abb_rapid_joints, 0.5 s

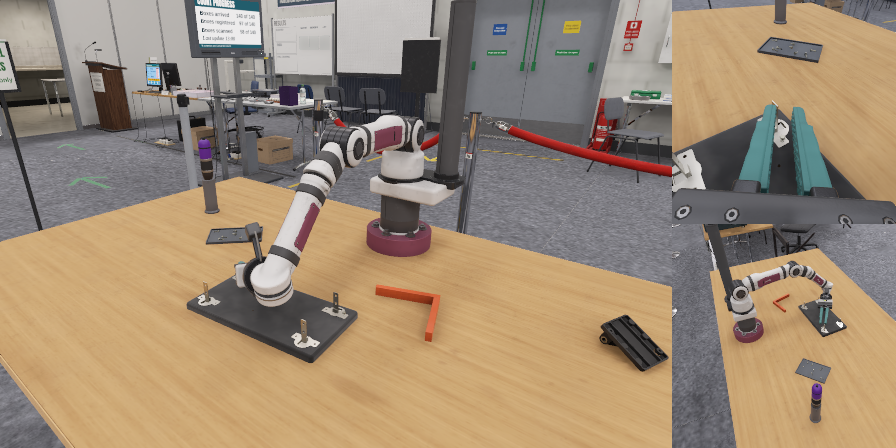R joints -7 80 55 -93 124 -76, 401 -133 817, -47 -82 -33, -86 51 -4, 16. Camera 907 504 1232, -73 -57 -38, -62 79 0
MoveAbsJ [-7.4,79.9,55.2,-93.3,124.1,-75.6], vmax, fine, tool0;
g_MoveTo 15.8;

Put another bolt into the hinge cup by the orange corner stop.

MoveAbsJ [-1.4,70.3,59.2,-90.7,129.3,-67.2], vmax, fine, tool0;
g_MoveTo 12.8;
